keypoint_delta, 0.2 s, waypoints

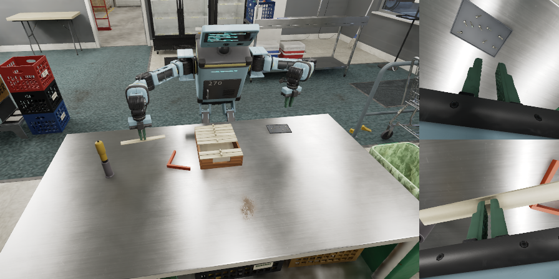R -357 766 1050, -1 100 0, 96 1 29, 7. L 492 739 1354, 0 100 -1, 93 1 38, 22. Base. Camera 1681, 0 60 80, 100 0 0

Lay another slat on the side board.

R498503498507499502494499498 L497500497501499502501500502 B496502508
